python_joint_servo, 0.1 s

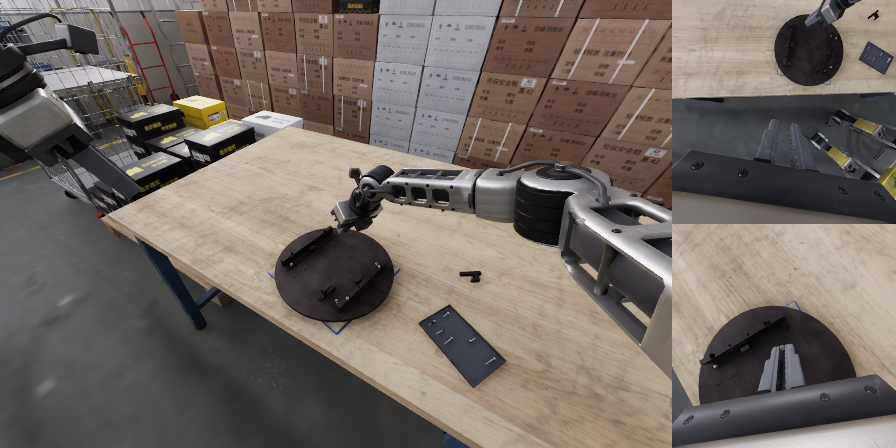R joints 78 27 -100 60 -94 43 19, 642 -158 86, 41 23 -88, 31 -95 -11, 6. L joints 107 51 -86 98 -73 86 -9, 477 185 370, 18 -29 -94, -85 -52 0, 16. Torso joints 429. Base. Head -13 40. Camera 123 -19 552, 75 -17 -64, -22 -97 0
right.servo_j([1.365, 0.473, -1.751, 1.039, -1.648, 0.751, 0.328])
right.gripper.move(0.006)
left.servo_j([1.867, 0.890, -1.496, 1.706, -1.280, 1.502, -0.160])
left.gripper.move(0.016)
torso.move(0.429)
base.move(0.000, 0.000, 0.000)
head.move(-0.225, 0.698)

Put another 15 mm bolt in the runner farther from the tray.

right.servo_j([1.347, 0.379, -1.780, 0.929, -1.703, 0.721, 0.257])
right.gripper.move(0.000)
